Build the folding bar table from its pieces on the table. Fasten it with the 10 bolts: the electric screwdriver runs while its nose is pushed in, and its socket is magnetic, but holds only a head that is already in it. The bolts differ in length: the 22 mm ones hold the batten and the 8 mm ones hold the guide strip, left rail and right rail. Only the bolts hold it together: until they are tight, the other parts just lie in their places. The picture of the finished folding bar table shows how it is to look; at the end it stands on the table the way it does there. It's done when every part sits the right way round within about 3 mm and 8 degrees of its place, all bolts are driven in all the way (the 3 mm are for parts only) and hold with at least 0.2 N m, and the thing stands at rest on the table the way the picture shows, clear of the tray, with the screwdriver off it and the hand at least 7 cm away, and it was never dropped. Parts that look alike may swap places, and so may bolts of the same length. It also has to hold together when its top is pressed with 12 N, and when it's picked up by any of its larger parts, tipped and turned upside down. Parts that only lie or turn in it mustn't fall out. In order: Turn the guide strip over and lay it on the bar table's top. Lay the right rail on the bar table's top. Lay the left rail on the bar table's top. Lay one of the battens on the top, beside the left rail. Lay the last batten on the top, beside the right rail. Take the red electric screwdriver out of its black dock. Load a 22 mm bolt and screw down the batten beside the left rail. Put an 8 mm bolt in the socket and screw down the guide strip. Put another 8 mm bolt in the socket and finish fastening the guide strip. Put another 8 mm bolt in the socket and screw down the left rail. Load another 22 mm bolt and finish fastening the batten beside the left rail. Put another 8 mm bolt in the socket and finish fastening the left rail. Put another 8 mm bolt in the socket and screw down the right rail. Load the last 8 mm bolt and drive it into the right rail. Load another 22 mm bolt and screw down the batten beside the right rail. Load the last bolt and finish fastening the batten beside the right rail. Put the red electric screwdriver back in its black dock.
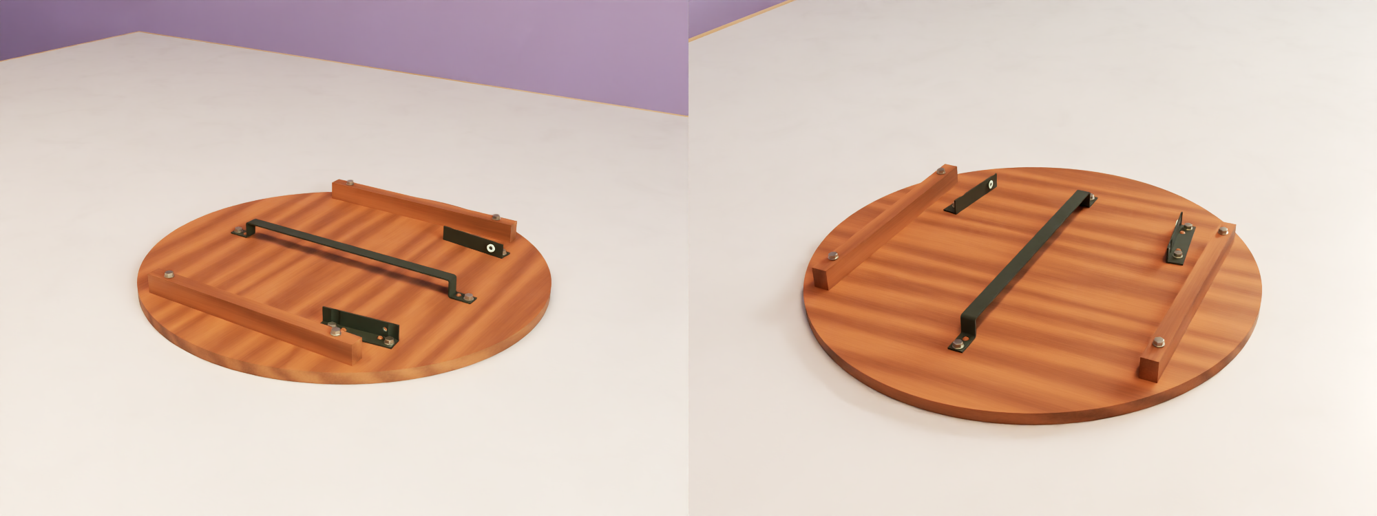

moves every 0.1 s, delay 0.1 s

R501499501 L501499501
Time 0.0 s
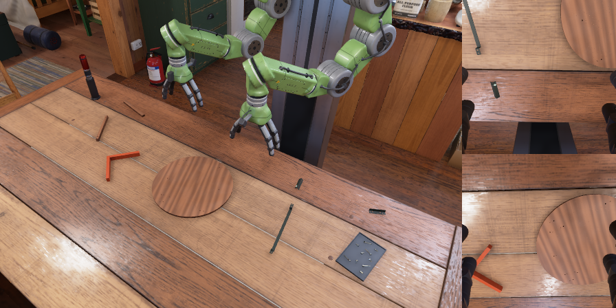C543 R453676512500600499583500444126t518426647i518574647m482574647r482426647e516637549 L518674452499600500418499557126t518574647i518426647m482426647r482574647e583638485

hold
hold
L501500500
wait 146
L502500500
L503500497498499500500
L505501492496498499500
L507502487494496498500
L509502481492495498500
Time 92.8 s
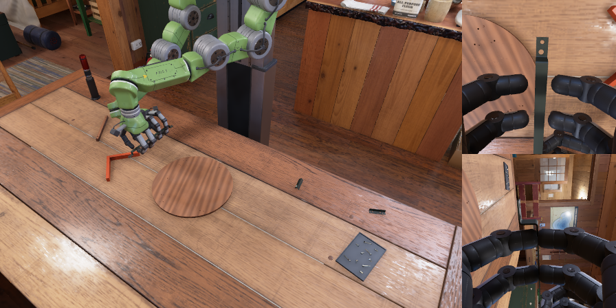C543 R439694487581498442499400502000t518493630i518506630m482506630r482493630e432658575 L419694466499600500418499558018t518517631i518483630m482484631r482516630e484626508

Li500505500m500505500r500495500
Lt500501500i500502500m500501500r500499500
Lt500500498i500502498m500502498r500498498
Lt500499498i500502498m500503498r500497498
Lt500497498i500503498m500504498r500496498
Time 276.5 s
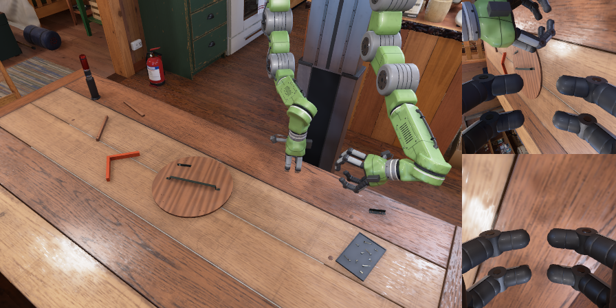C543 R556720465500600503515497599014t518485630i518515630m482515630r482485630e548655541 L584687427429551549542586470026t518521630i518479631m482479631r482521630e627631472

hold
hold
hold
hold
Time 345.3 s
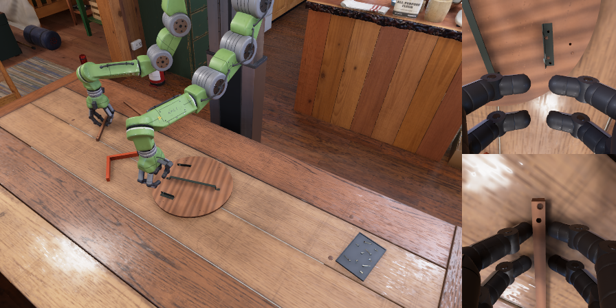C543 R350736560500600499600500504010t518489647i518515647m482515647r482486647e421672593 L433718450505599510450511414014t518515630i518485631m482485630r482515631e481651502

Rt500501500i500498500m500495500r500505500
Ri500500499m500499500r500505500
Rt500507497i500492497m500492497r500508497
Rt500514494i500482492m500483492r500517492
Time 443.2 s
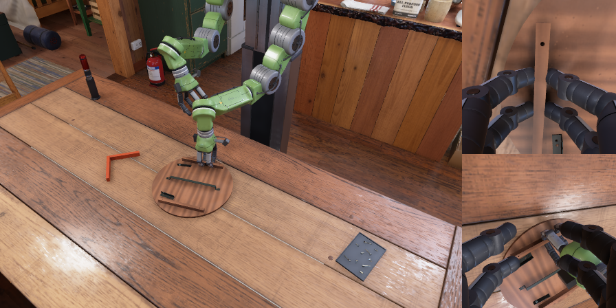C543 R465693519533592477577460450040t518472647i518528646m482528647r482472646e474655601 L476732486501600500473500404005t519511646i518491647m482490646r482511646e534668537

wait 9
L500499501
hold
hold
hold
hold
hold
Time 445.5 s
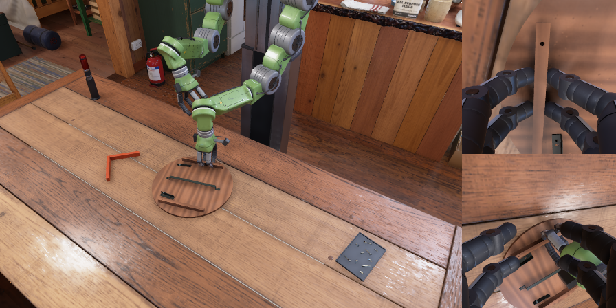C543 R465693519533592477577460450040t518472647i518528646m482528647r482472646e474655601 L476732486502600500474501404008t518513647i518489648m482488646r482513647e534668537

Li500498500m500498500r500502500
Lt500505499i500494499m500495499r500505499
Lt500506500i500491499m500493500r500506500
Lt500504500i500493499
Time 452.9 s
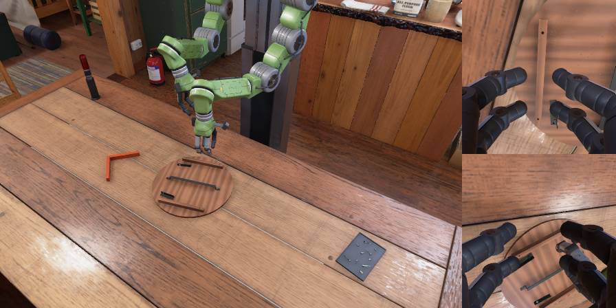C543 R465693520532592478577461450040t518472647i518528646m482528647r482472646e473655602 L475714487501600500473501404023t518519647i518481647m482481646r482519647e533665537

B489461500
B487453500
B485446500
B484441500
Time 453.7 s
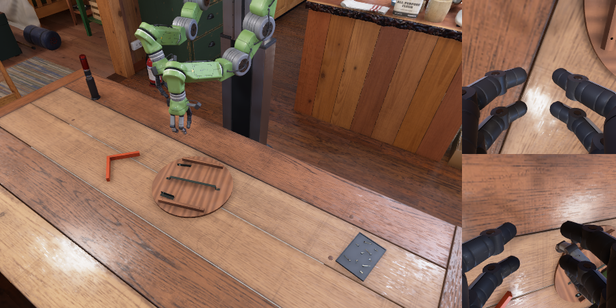C543 R434693557533592477577460450040t518472647i518528646m482528647r482472646e442655639 L444714524502600500473500404023t518519647i518481647m482481646r482519647e502665574

B483441500
B485447500
B487453500
B489462500
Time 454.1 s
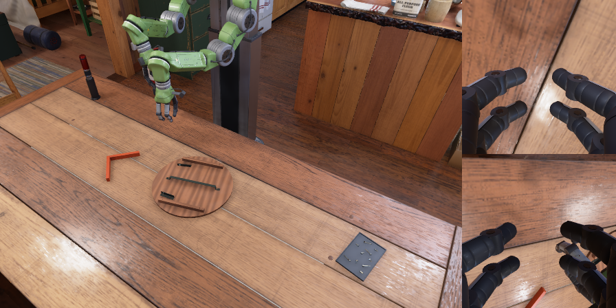C543 R418693576533592477577460450040t518472647i518528646m482528647r482472646e427655657 L428713543502600500473500404023t518519647i518481647m482481646r482519647e486665592

R503500498 B492471500
B495482500
B498492500
hold
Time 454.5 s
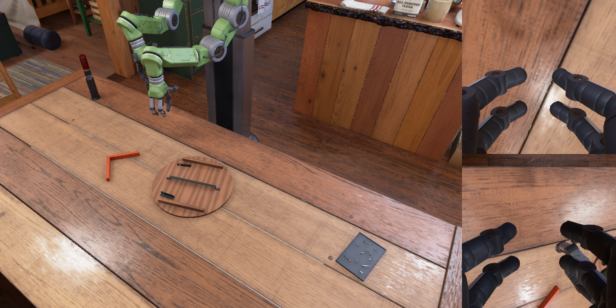C543 R412693582533592477577460450040t518472647i518528646m482528647r482472646e422655663 L423713549502600500473500404023t518519647i518481647m482481646r482519647e481665599

hold
hold
hold
hold
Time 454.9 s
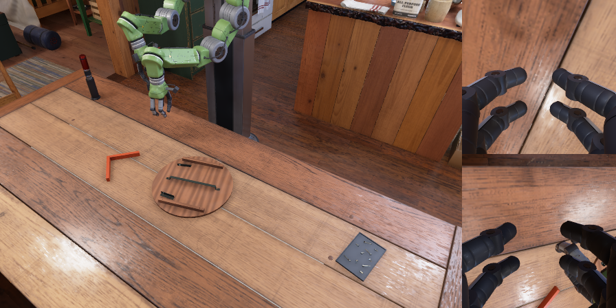C543 R413693581532592477577460450040t518472647i518528646m482528647r482472646e422655664 L424714549501600500473501404023t518519647i518481647m482481646r482519647e481665599

hold
hold
hold
hold
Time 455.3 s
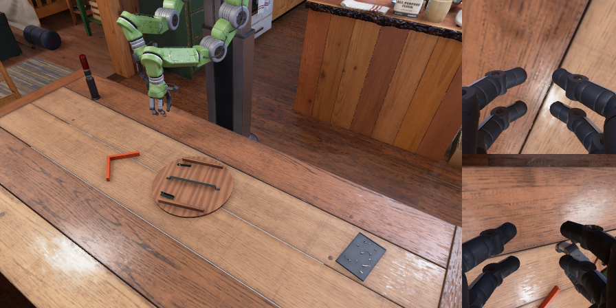C543 R413693582533592477577460450040t518472647i518528646m482528647r482472646e422655664 L423714549502600500473500404023t518519647i518481647m482481646r482519647e481665599

hold
hold
hold
hold
hold
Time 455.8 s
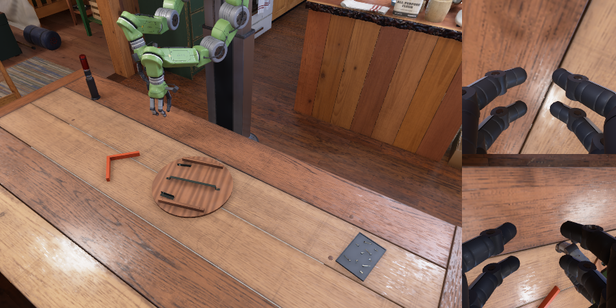C543 R413693582533592477577460450040t518472647i518528646m482528647r482472646e422655664 L423714549502600500473500404023t518519647i518481647m482481646r482519647e481665599

Rt500499500i500501500m500501500r500499500
R498497502500502500500t500493500i500507500m500507500r500493500
R494494503501504500500t500488500i500512500m500512500r500488500
R487489505502508500500t500484500i500516500m500516500r500484500
R480485507503513500500t500483500i500518500m500518500r500482500
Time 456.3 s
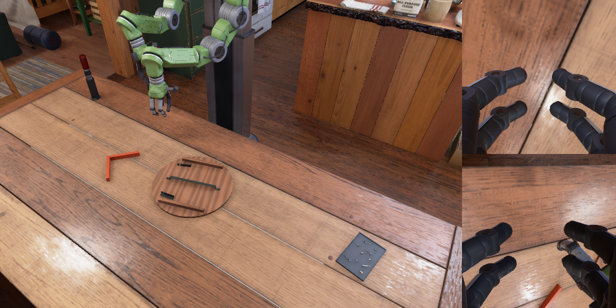C543 R412692582532592477576460448052t518466647i518534647m482534647r482466646e421655664 L423714549502600500473500404023t518519647i518481647m482481646r482519647e481665599

R471480510504518500500t500487500i500515500m500514500r500486500
R464475513505522500500i500509500r500491500
R458473514506526500500
R456474515507528500500
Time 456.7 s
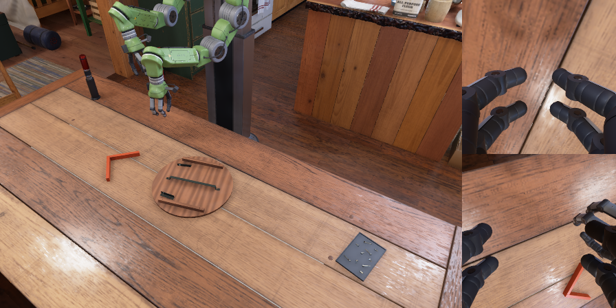C543 R400684586527593475561463429088t518448647i518552647m482551647r482449647e419650664 L423714549502600500473500404023t518519647i518481647m482481646r482519647e481665599

R454477516508529499500e487484494
R453479516507530500500
R451481516507531500500e482490491
R451483516508531500500
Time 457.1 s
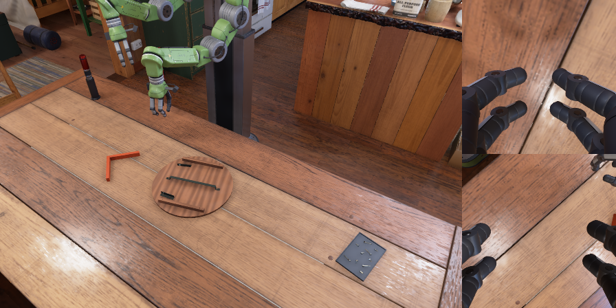C543 R379674593516596475520472406089t518447647i518553647m482552647r482447647e413642662 L423714549502600500473500404023t518519647i518481647m482481646r482519647e481665599

R451485516508531500500
R450486516508531500500
R450489516508532501500
R449492516508532501500
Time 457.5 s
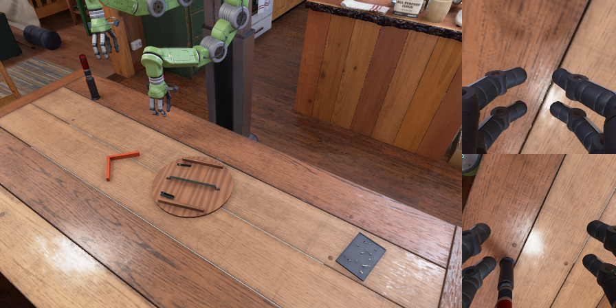C543 R360669599509598480483482403089t518447647i518553647m482552647r482447647e406636659 L423714549502600500473500404023t518519647i518481647m482481646r482519647e481665599

R449495516507532501500e472489489
R448497516507532501500
R450501516507531501500
R452504515507530501500
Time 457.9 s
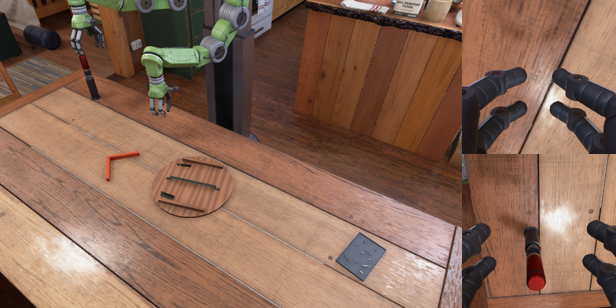C543 R339667606502599489441492420089t518447647i518553647m482552647r482447647e395630655 L423714549502600500473500404023t518519647i518481647m482481646r482519647e481666599

R458506513507527501500
R466506511505522501500
R476505508504516502500
R484503505502510502500
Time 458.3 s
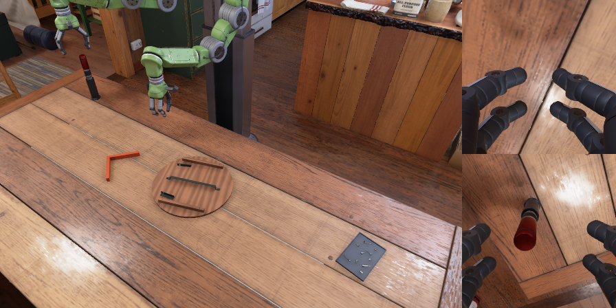C543 R319669612501600499413500450089t518447647i518553647m482552647r482447647e381624651 L423714549502600500473500404023t518519647i518481647m482481646r482519647e481666599

R492501502501506501500
hold
R502500500500500501500
R502499500
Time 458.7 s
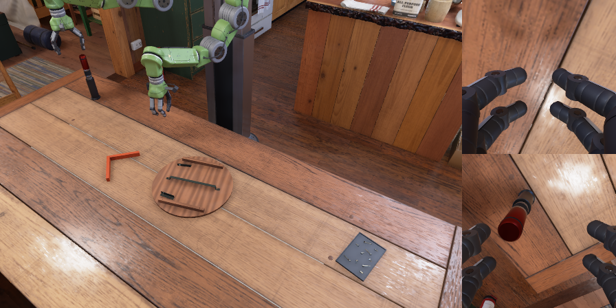C543 R316670612500600501410500457089t518447647i518553647m482552647r482447647e379624651 L423714549502600500473500404023t518519647i518481647m482481646r482519647e481666599

hold
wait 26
Rt500506500i500497500m500497500r500504500
R504500501t500512500i500491500m500491500r500510500
R506503503t500513500i500489500m500489500r500512500
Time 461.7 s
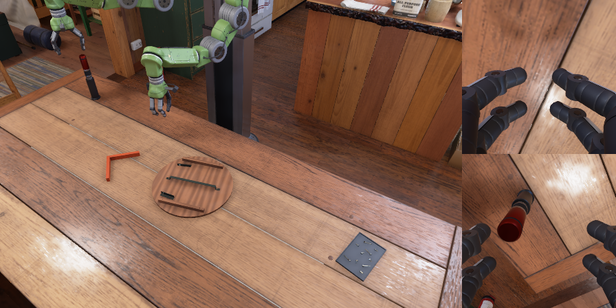C543 R316670612499600500410500456085t518451647i518551647m482551647r482449647e380624651 L423714549502600500473500404023t518519647i518481647m482481646r482519647e481665599

R509506505t500508500i500488500m500488500r500512500
R512508506i500488500m500488500r500512500
R514512507t500502500i500488500m500488500r500512500
R515517507499500500500t500507500i500489500m500489500r500506500
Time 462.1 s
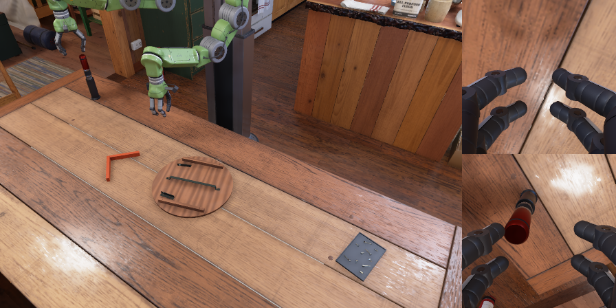C543 R319673614499600500410499456060t518461647i518537647m482537647r482464647e384628653 L423714549502600500473500404023t518519647i518481647m482481646r482519647e481665599

R513522506t500511500i500495500m500495500r500505500
R510526504t500502499i500497499m500497499r500504499
R507530502t500511497i500481495m500481495r500520495
R504533501t500521493i500467488m500467488r500533488e503522501
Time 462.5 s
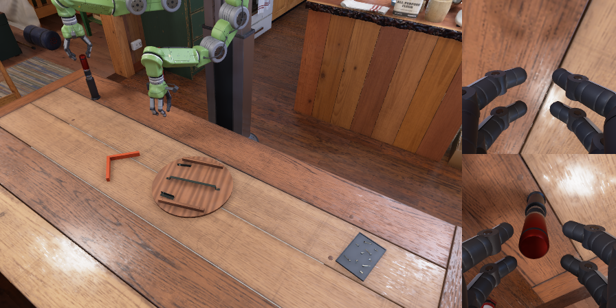C543 R324683616499600499410499456044t518468646i518529646m482528646r482471646e388635656 L423714549502600500473500404023t518519647i518481647m482481646r482519647e481665599

R502532500t500526491i500464484m500465484r500535484 Le499498499
R501530501t500494502i500514504m500515504r500486504
R503530502t500485505i500523507m500527508r500478507
R503535502t500483506i500527508m500532509r500474509
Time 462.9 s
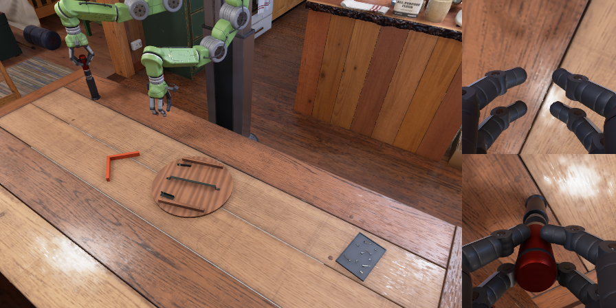C543 R324694616499600499410499456018t519481644i518514643m482512642r482486642e389642656 L424713549501600500473500404023t518519647i518481647m482481646r482519647e481665599

R498516499t500494502i500512503m500513503r500488503
R501509501t500501500i500501500m500501500r500499500
R503503501i500496499m500495499r500504499
Ri500496499r500504499
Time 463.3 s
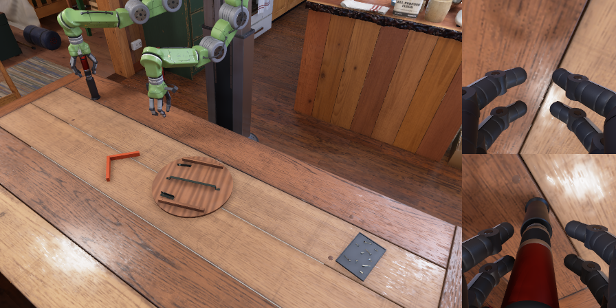C543 R324702616500600500410500456046t519470647i518532647m482533648r482468647e389644656 L423714549502600500473501404023t518519647i518481647m482481646r482519647e481665599

hold
hold
R500500500m500499500
hold
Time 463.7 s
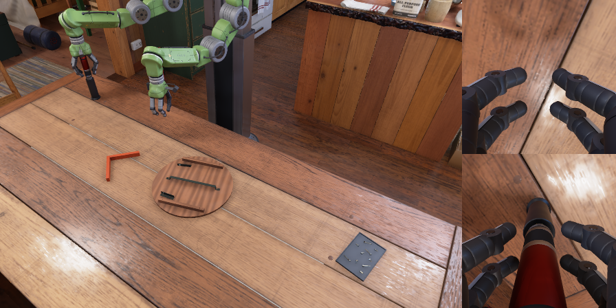C543 R324702616499600499410499456041t519472647i518529647m482529647r482472646e389644657 L423714549502600500473500404023t518519647i518481647m482481646r482519647e481665599

hold
hold
hold
hold
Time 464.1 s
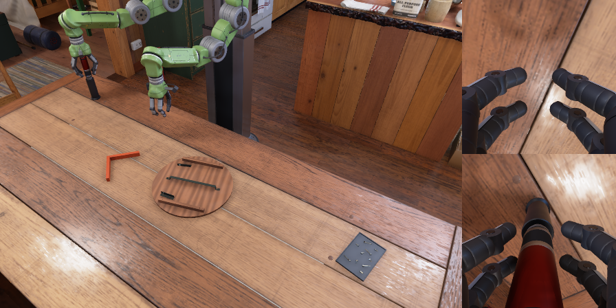C543 R324702616499600499410499456041t519472647i518529647m482528647r482472646e389644657 L423714549502600500473500404023t518519647i518481647m482481646r482519647e481665599

hold
hold
hold
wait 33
R502499500501500501500
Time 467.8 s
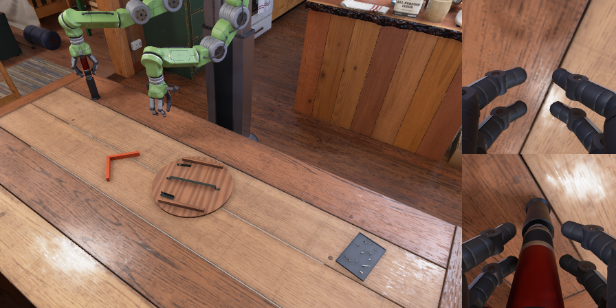C543 R324702616499600499410499456041t519472647i518529647m482528647r482472646e389644657 L423714549502600500473500404023t518519647i518481647m482481646r482519647e481665599

R503499500501500502500t500501500i500499500m500498500
R504499500501500502500t500505500i500495500m500495500r500505500
Rt500505500m500495500
Rt500505500i500495500m500495500
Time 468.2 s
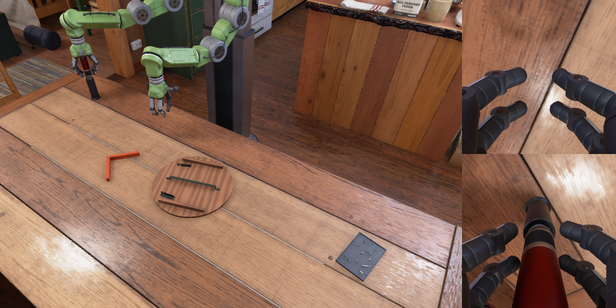C543 R325703616497600501410498456035t519475647i518526647m482525647r482474646e390645657 L423714549502600500473500404023t518519647i518481647m482481646r482519647e481665599

Rt500505500i500495500m500495500r500505500
Rt500505500i500495500m500495500
Rt500505500i500495500m500495500r500504500
Rt500505500i500495500m500495500r500504500
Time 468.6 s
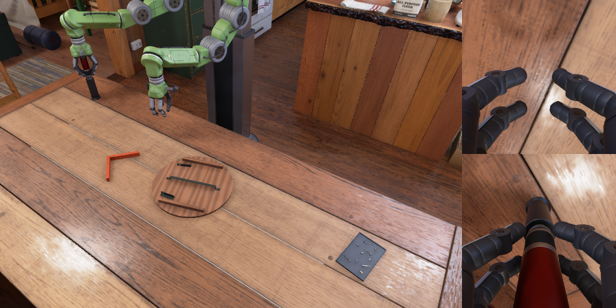C543 R325703616497600501410498456023t519481647i518520647m482519647r482479646e390645657 L423714549502600500473500404023t518519647i518481647m482481646r482519647e481665599

Rt500505500i500495500m500495500r500504500
Rt500505500i500495500m500495500r500504500
Rt500505500i500495500m500494500r500504500
Rt500505500i500495500m500499500r500504500
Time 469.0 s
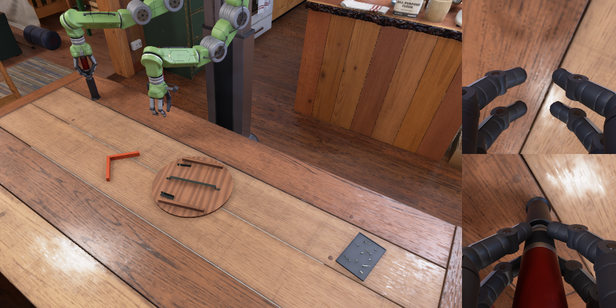C543 R325702616497600501410498456011t519487647i518515647m482515647r482484646e390645657 L423714549502600500473500404023t518519647i518481647m482481646r482519647e481665599

Rt500505500i500495500r500505500
Rt500506500i500495500r500505500
Rt500506499i500500499r500502500
Rt500504498i500494497m500492497r500504498
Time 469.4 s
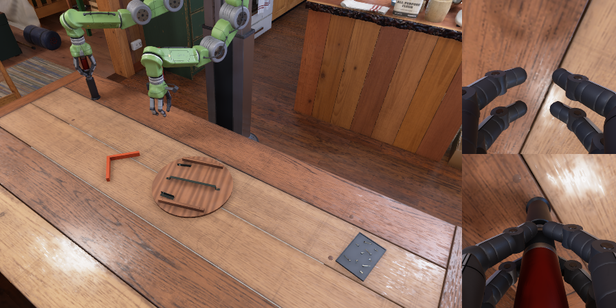C543 R325702616497600501410498456004t519492648i518511647m482515647r482487647e390645657 L423714549502600500473500404023t518519647i518481647m482481646r482519647e481665599

Rt500505497i500490496m500488496r500508497
Rr500507497
Ri500492497
hold
hold
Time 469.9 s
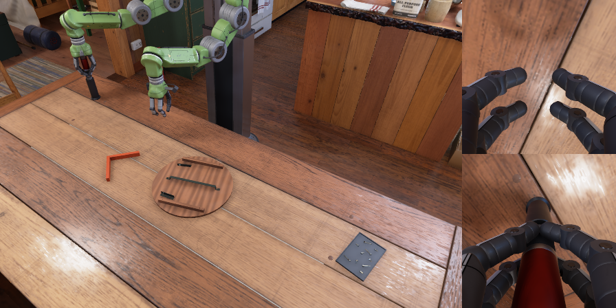C543 R325703616497600501410498456000t519493646i518509646m482513647r482488646e390645657 L423714549502600500473500404023t518519647i518481647m482481646r482519647e481665599

Rt499506497i500490496m500488495r500510496
Rt499510495i500486493m500483492r500515493
Ri500485493
Rt499510495i500485493m500482492r500516493
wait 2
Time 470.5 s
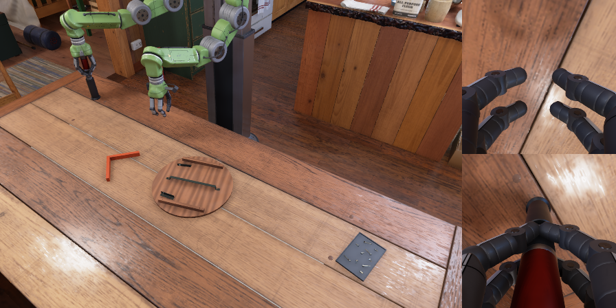C543 R325703616497600501410498456000t519494646i518507645m482512646r482489646e390645657 L423714549502600500473500404023t518519647i518481647m482481646r482519647e481665599

hold
hold
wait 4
R501497500
R501494500
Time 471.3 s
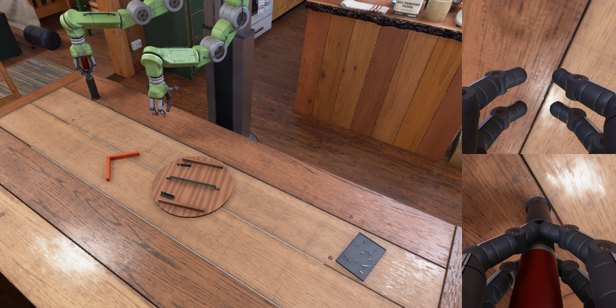C543 R325703616497600501410498456000t519494646i518507645m482511646r482488646e391645657 L423714549502600500473500404023t518519647i518481647m482481646r482519647e481665599

R501489500
R502484501
R502477501e498495498
R502470501
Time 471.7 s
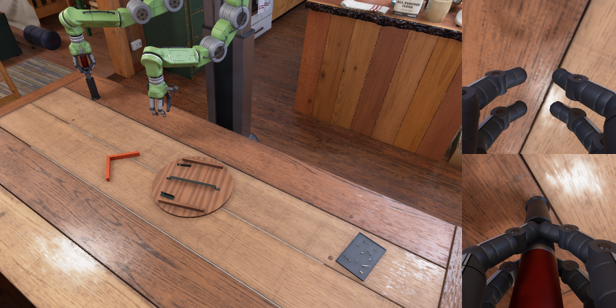C543 R325699616497600501410498456000t519494646i518507645m482511646r482488646e390643657 L423714549502600500473500404023t518519647i518481647m482481646r482519647e481665599

R502463500
R503460500
R503459500
R503459499
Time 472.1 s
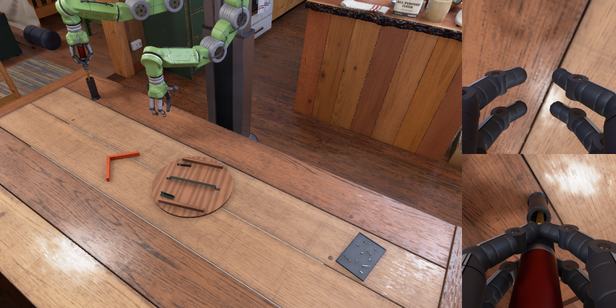C543 R325686616497600501410498456000t519494646i518507645m482511646r482488646e390638656 L423714549502600500473500404023t518519647i518481647m482481646r482519647e481665599

R503464499
R502471500
R502479501
R501486501
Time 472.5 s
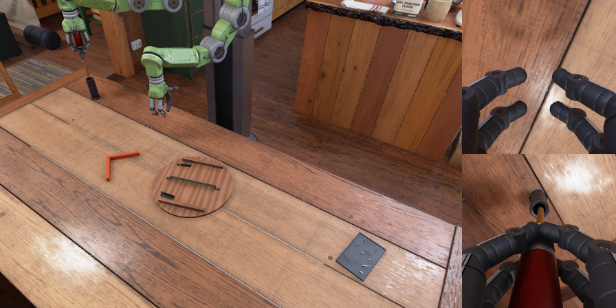C543 R326672616497600501410498456000t519494646i518507645m482511646r482488646e389629655 L423714549502600500473500404023t518519647i518481647m482481646r482519647e481665599

R501492500
hold
hold
hold
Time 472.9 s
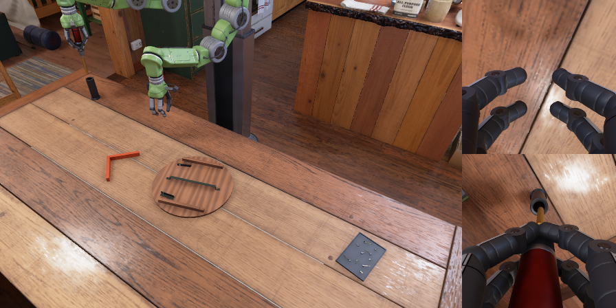C543 R325669616497600501410498456000t519494646i518507645m482511646r482488646e389627655 L423714549502600500473500404023t518519647i518481647m482481646r482519647e481666599

hold
hold
hold
hold
hold
hold
hold
R502498501
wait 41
R502496500 L501497501
R502490500 L501491501e499491499
R502481500 L502483500e499482499
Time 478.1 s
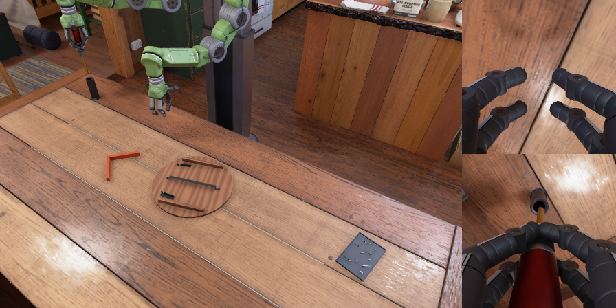C543 R325668616497600501410498456000t519494646i518507645m482511646r482488646e389626655 L423713549502600500473500404023t518519647i518481647m482481646r482519647e481665599

R502473501 L502475500e499474499
R502470501e499472499 L502472501e499471499
R502469501e499470499 L501469501e499469499
R501470501 L501471500e499471499
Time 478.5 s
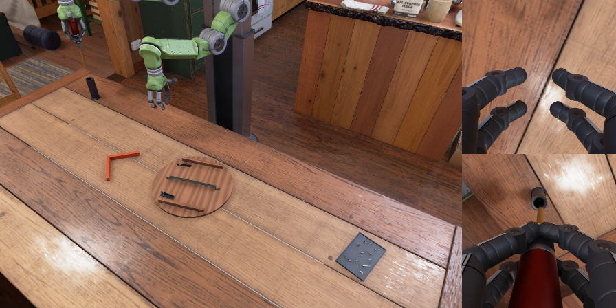C543 R325658616497600501410498456000t519494646i518507645m482511646r482488646e389617655 L423703549502600500473500404023t518519647i518481647m482481646r482519647e481656599

R501474500 L502476500e499476499
R502482500 L502484500
L501492500
hold
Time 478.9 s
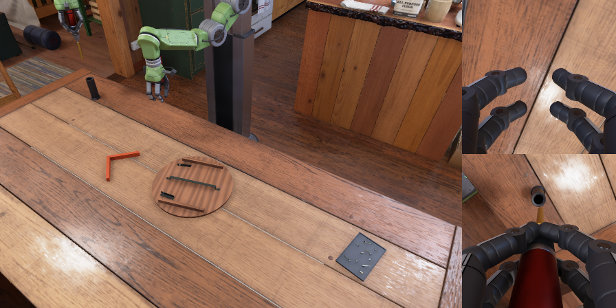C543 R326650616497600501410498456000t519494646i518507645m482511646r482488646e389608655 L423694549502600500473500404023t518519647i518481647m482481646r482519647e481647599

hold
hold
L502499501
hold
hold
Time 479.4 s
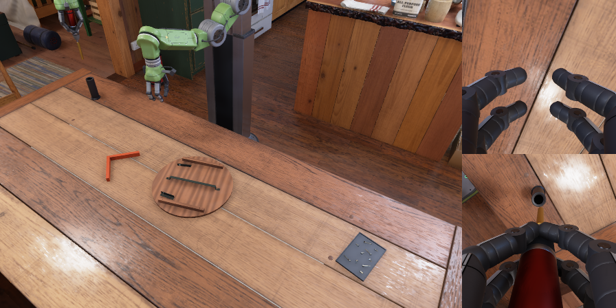C543 R325650616497600501410498456000t519494646i518507645m482511646r482488646e389608655 L423694549502600500473500404023t518519647i518481647m482481646r482519647e481647599

hold
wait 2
B502504500
B504510500
B507517500
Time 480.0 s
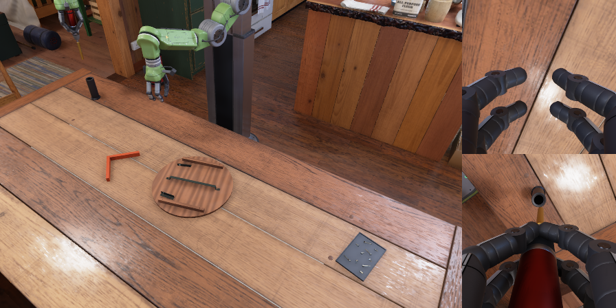C543 R326650616498600501410498456000t519494646i518507645m482511646r482488646e389608655 L423694549502600500473500404023t518519647i518481647m482481646r482519647e481647599

B509523500
B511530500
B513536500
B516541500
